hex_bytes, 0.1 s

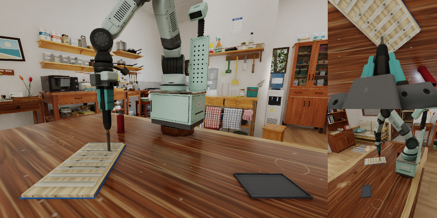R -213 78 538, 0 100 0, -84 0 54, 28. Camera 270, 0 16 99, 100 -1 0

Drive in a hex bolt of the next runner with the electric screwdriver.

800800800800800800FFF
